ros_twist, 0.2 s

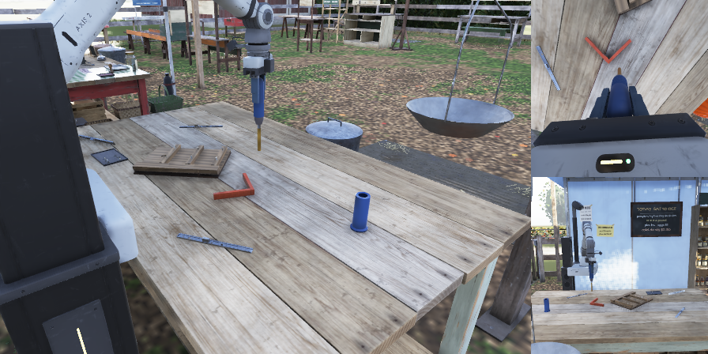R 195 -630 308, 0 0 -100, 52 -86 0, 32. Base. Camera -709 11 578, 72 -53 -44, -59 -80 0

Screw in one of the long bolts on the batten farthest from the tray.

twist: {linear: {x: 0.215, y: 0.053, z: -0.066}, angular: {x: 0.00, y: 0.00, z: 0.00}}
gripper: {position: 0.000}
cmd_vel: {linear: {x: 0.000, y: 0.000}, angular: {z: 0.00}}
